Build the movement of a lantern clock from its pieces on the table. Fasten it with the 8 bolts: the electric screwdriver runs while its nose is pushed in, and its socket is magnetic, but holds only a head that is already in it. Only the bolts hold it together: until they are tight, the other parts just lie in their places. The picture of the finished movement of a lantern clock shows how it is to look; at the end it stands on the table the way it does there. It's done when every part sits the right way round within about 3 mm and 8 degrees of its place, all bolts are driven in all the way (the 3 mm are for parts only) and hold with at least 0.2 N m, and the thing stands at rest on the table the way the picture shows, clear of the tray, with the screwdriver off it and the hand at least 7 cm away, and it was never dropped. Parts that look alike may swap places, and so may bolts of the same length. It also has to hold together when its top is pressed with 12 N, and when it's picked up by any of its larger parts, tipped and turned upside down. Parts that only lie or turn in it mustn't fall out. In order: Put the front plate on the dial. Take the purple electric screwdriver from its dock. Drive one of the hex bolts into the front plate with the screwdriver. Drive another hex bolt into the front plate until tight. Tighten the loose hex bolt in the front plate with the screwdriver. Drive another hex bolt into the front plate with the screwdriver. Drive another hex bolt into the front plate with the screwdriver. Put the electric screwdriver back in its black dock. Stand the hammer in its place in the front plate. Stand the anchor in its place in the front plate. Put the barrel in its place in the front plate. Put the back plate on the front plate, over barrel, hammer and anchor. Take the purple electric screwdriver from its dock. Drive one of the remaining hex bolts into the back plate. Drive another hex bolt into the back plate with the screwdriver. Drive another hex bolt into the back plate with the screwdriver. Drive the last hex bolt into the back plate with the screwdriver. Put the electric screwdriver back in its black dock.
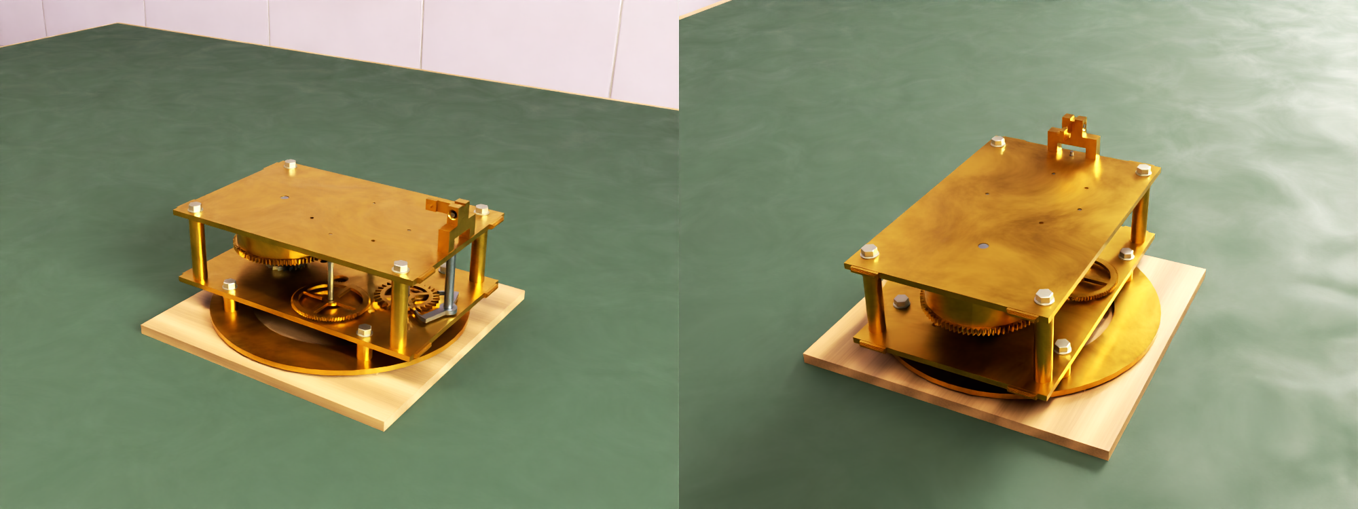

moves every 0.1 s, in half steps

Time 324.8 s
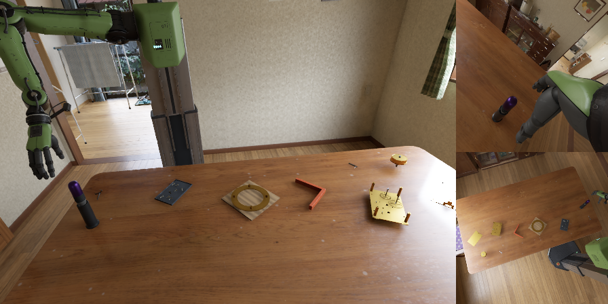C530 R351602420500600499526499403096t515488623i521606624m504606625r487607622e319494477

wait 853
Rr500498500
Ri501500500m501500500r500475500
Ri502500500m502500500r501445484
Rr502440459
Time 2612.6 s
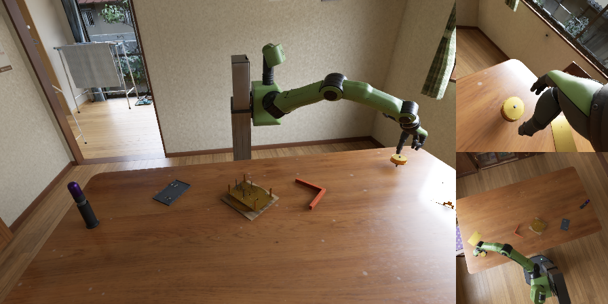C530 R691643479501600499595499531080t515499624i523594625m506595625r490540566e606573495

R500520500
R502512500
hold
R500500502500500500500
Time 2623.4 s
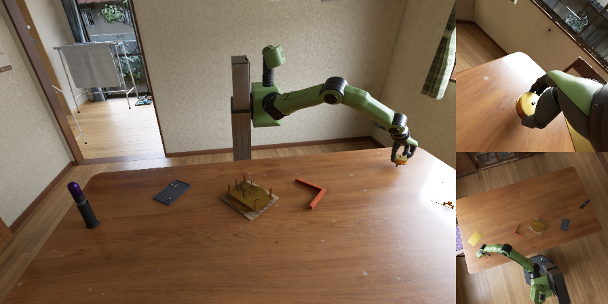C530 R690658485501600498596499528053t515515625i525582625m507583625r490541560e607577495

hold
Rr500501498
Rt505547482r500501498
hold
Rt506547483r500501499
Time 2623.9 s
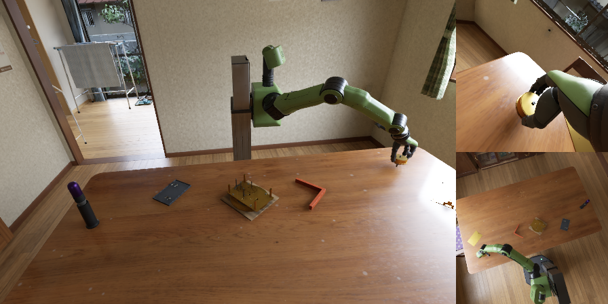C530 R690658485501600498596499528053t515515624i525582625m507583625r490542556e607577495

hold
hold
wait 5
R500498500i496475495
R500494500
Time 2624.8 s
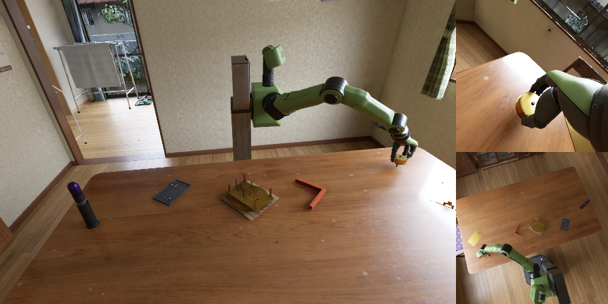C530 R690658485501600498596499528053t516515625i525582625m507583625r490543556e607577495

R500490500502498500500
R500484502
R500480502502496500500
R502474500
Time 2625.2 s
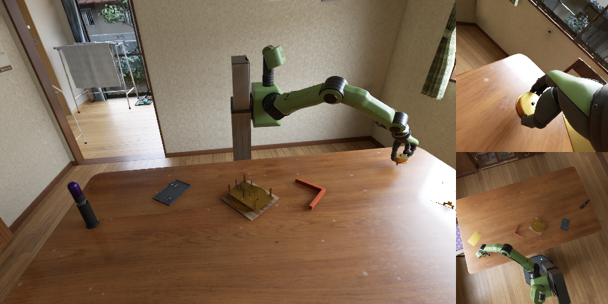C530 R690655485501600498596499529053t516515625i523582625m506583625r490543556e606576495

R502470500502494500500
R500474500
R500482500
R500488500
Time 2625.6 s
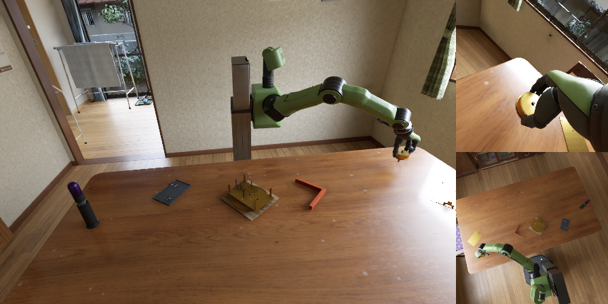C530 R691651485502600500595499532053t516515625i523582625m506583625r490543556e605576495

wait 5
Rt504547482
hold
hold
Rt503547483
hold
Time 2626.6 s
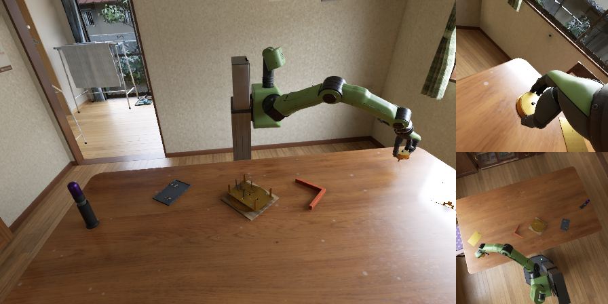C530 R691650485502600500595498532053t516515625i523582625m506583625r490543556e605576495

hold
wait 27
Ri498475496
hold
hold
